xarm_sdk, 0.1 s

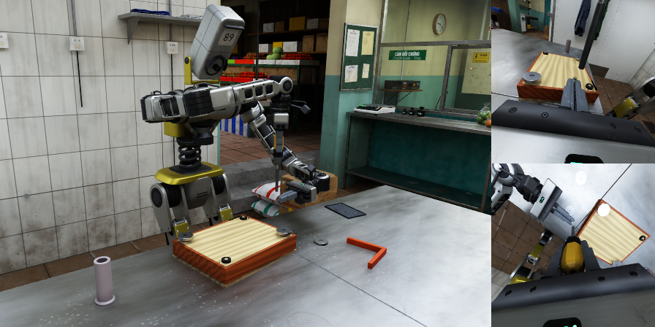R 424 22 315, 0 0 -100, 71 -71 0, 31. L 432 39 130, -12 -99 -11, -99 12 0, 2. Base. Camera 1262 -963 587, -69 68 -25, 70 71 2
right.set_servo_cartesian([423.5, 21.8, 315.1, 180.0, -0.1, 45.2])
right.set_gripper_position(238)
left.set_servo_cartesian([431.7, 39.1, 129.6, 177.7, -83.4, -94.6])
left.set_gripper_position(12)
base.move(0.0, 0.0, 0.0)

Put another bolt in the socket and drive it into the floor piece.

right.set_servo_cartesian([423.4, 21.8, 316.1, 180.0, -0.1, 45.1])
right.set_gripper_position(0)
left.set_servo_cartesian([431.6, 39.2, 129.5, 178.0, -83.3, -94.9])
left.set_gripper_position(2)
